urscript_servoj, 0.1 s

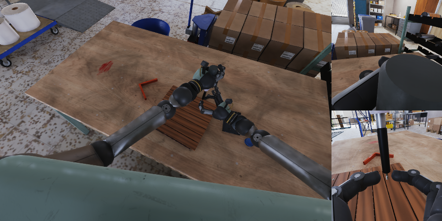R joints 18 47 -55 87 2 29 132, 579 -117 157, 58 81 -3, 81 -58 0, 15, tips 0 -18 129, 23 99 132, 0 14 131, -23 99 133. L joints 21 7 -48 94 4 -13 111, 640 -160 320, 76 -65 4, -65 -76 4, 0, tips 0 -3 137, 23 31 54, 0 16 78, -23 34 49. Torso joints 816. Base. Camera 122 7 767, 51 7 -86, 14 -99 0
servoj([0.3168, 0.8149, -0.9601, 1.5268, 0.0407, 0.5047, 2.3027]) # right
rq_move(225) # right
set_thumb([0.000, -0.018, 0.129]) # right
set_index([0.023, 0.099, 0.132]) # right
set_middle([0.000, 0.014, 0.131]) # right
set_ring([-0.023, 0.099, 0.133]) # right
servoj([0.3740, 0.1153, -0.8291, 1.6423, 0.0753, -0.2355, 1.9408]) # left
rq_move(255) # left
set_thumb([0.000, -0.003, 0.137]) # left
set_index([0.023, 0.031, 0.054]) # left
set_middle([0.000, 0.016, 0.078]) # left
set_ring([-0.023, 0.034, 0.049]) # left
set_torso([0.816])
set_base([0.000, 0.000, 0.0000])

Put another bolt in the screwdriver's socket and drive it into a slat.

servoj([0.3009, 0.8340, -0.9542, 1.5395, 0.0477, 0.5132, 2.3005]) # right
rq_move(227) # right
set_thumb([0.000, -0.017, 0.129]) # right
set_index([0.023, 0.103, 0.129]) # right
set_middle([0.000, 0.015, 0.131]) # right
set_ring([-0.023, 0.102, 0.130]) # right
servoj([0.3783, 0.1189, -0.8218, 1.6668, 0.0651, -0.2658, 1.9463]) # left
set_thumb([0.000, -0.018, 0.131]) # left
set_index([0.022, -0.010, 0.021]) # left
set_middle([0.001, -0.012, 0.019]) # left
set_ring([-0.022, -0.012, 0.019]) # left
